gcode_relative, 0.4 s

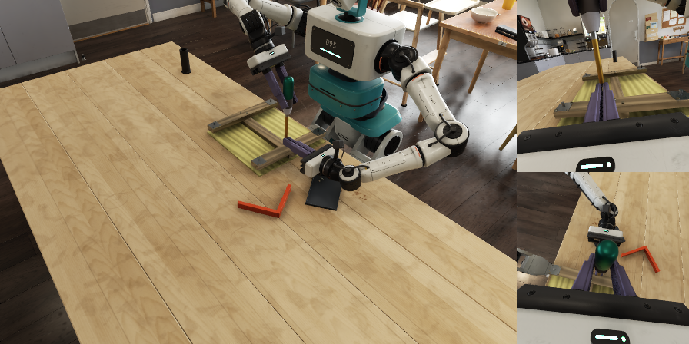R 440 119 232, -7 63 -78, 99 10 0, 32. L 440 124 84, 7 -100 -4, -100 -7 0, 2. Base. Camera 1138 889 839, -46 -61 -65, -80 60 -1

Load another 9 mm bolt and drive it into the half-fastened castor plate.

T1 G91 G1 X0.4 Y1.9 Z6.8 A0.0 B0.0 C0.0 S0.0
T2 G91 G1 X0.0 Y0.0 Z0.0 A0.0 B0.0 C0.0 S0.0
